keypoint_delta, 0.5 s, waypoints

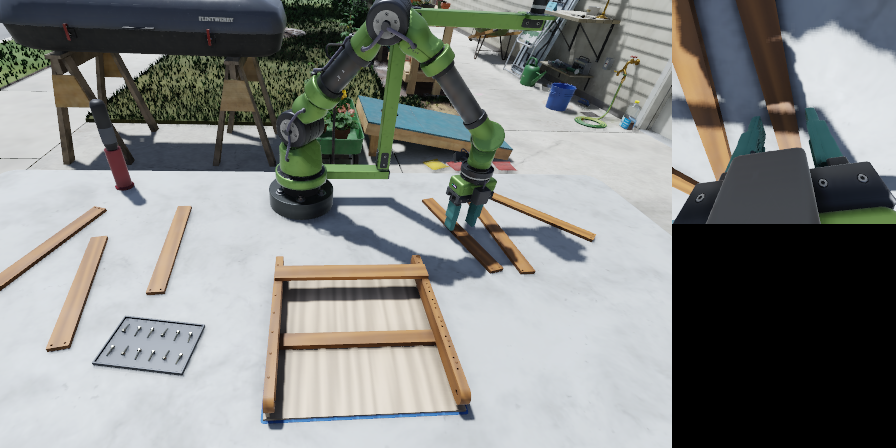R 330 516 723, 0 100 0, -95 0 -32, 50. Camera 551, 3 60 80, 100 -5 0

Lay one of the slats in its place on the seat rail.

R501504500500500502500501501
